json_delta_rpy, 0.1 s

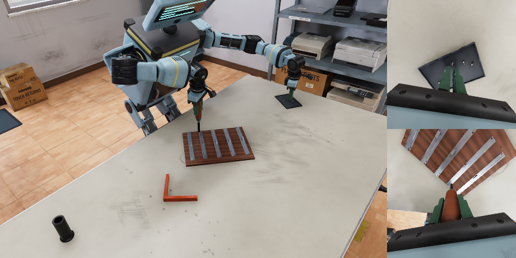R 404 -123 159, -11 9 -99, 24 -96 -11, 31. L 594 462 28, 1 0 -100, 30 -95 0, 8. Base. Camera 1162 -928 851, -57 58 -59, 74 67 -5

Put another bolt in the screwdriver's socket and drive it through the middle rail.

{"right": {"position": {"x": -1.5, "y": 1.7, "z": -0.6}, "grip": 0.00}, "left": {"grip": 0.08}}
